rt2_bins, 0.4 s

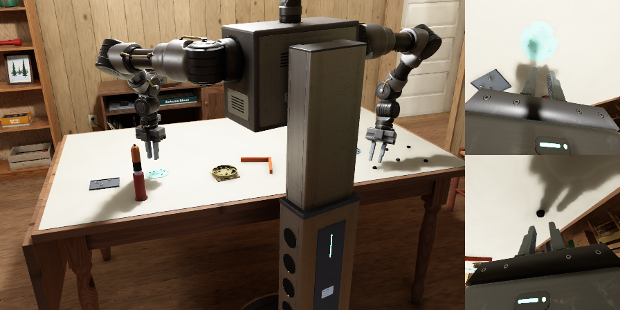R 152 -520 803, -22 45 -87, -89 -45 0, 26. L 557 280 857, 0 0 -100, -82 -57 1, 21. Base. Camera -957 744 1509, 81 -44 -39, -49 -87 -3

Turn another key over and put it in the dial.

0 129 127 113 128 128 128 194 128 128 128 128 128 128 206 128 128 128
